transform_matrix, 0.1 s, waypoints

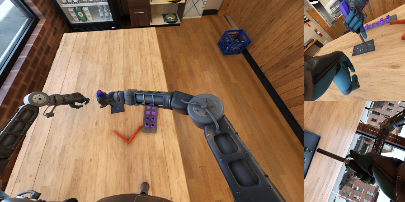R 478 353 150, 58 76 -29, -79 61 1, 0, tips 65 96 79, 21 29 73, 5 27 64, -11 31 65. L 421 479 71, 0 0 -100, -71 71 0, 3, tips 18 -34 107, 18 -60 108, 6 -43 74, -10 -40 66. Base. Head 7 66. Camera 220 7 705, 41 5 -91, 12 -99 0
right matrix: -0.189 -0.790 0.583 0.478 -0.223 0.613 0.758 0.353 -0.956 0.013 -0.292 0.150; gripper: 0.000; thumb: 0.065 0.096 0.079; index: 0.021 0.029 0.073; middle: 0.005 0.027 0.064; ring: -0.011 0.031 0.065
left matrix: -0.709 -0.705 0.003 0.421 -0.705 0.709 0.001 0.479 -0.003 -0.001 -1.000 0.071; gripper: 0.003; thumb: 0.018 -0.034 0.107; index: 0.018 -0.060 0.108; middle: 0.006 -0.043 0.074; ring: -0.010 -0.040 0.066
base: 0.000 0.000 0.000
head: 0.122 1.144

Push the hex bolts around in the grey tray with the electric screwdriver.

right matrix: -0.189 -0.785 0.590 0.478 -0.220 0.620 0.754 0.353 -0.957 0.012 -0.289 0.151; thumb: 0.064 0.096 0.079; index: 0.021 0.030 0.067; middle: 0.005 0.030 0.060; ring: -0.011 0.033 0.060
left matrix: -0.709 -0.705 0.003 0.422 -0.705 0.709 0.001 0.480 -0.003 -0.002 -1.000 0.072; gripper: 0.004; index: 0.018 -0.059 0.108
head: 0.112 1.144
